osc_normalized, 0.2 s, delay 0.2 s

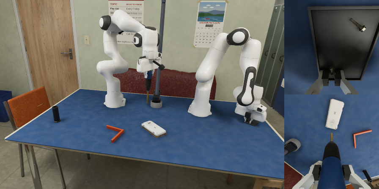R 350 -26 367, 0 0 -100, 87 -50 0, 37. L 147 695 15, 0 0 -100, 60 80 0, 10. Camera 1489 128 681, -92 -16 -36, -18 98 2

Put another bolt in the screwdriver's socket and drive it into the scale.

[0.000, 0.000, 0.000, 0.000, 0.000, 0.000, 0.33, -0.011, 0.004, 0.000, 0.000, 0.000, 0.000, 0.83]
